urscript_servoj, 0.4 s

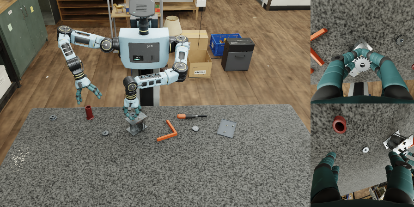R joints 29 108 -32 127 -69 60 114, 392 -330 204, 23 28 -93, -3 96 28, 112, tips 19 -66 131, 19 66 131, -19 66 131, -19 -66 131. L joints 81 -1 -83 70 77 -92 156, 484 -74 141, 5 -1 -100, -7 -100 1, 0, tips 18 4 129, 19 -6 130, -19 -24 131, -19 27 131. Torso joints 660. Base. Camera 1597 44 1146, -77 1 -63, 2 100 0
servoj([0.5057, 1.8781, -0.5504, 2.2179, -1.2062, 1.0538, 1.9891]) # right
rq_move(0) # right
set_thumb([0.019, -0.066, 0.131]) # right
set_index([0.019, 0.066, 0.131]) # right
set_middle([-0.019, 0.066, 0.131]) # right
set_ring([-0.019, -0.066, 0.131]) # right
servoj([1.4172, -0.0092, -1.4526, 1.2257, 1.3417, -1.6047, 2.7160]) # left
rq_move(255) # left
set_thumb([0.018, 0.004, 0.129]) # left
set_index([0.019, -0.006, 0.130]) # left
set_middle([-0.019, -0.024, 0.131]) # left
set_ring([-0.019, 0.027, 0.131]) # left
set_torso([0.660])
set_base([0.000, 0.000, 0.0000])

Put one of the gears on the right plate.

servoj([1.4120, -0.0069, -1.4551, 1.2325, 1.3387, -1.6018, 2.7208]) # left
set_thumb([0.018, -0.016, 0.116]) # left
set_index([0.019, 0.026, 0.106]) # left
set_middle([-0.019, 0.012, 0.113]) # left
set_ring([-0.019, -0.010, 0.114]) # left
set_base([0.000, 0.000, 0.0001])
